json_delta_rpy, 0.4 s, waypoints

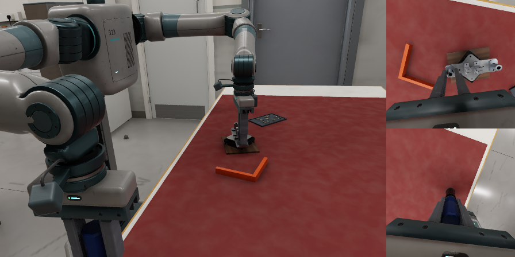R 435 -691 132, 0 0 -100, -99 -14 0, 34. L 561 -16 56, -1 0 -100, -30 95 0, 25. Base. Camera 672 -957 488, -28 88 -38, 96 27 -6

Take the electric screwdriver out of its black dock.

{"right": {"position": {"x": 0.8, "y": -0.2, "z": 7.3}, "rotation": {"roll": -0.3, "pitch": -0.1, "yaw": 0.1}, "grip": 0.19}, "left": {"position": {"x": 0.0, "y": -0.4, "z": 8.1}}, "base": {"forward": 0.0, "left": -0.2, "turn_left": 0.0}}
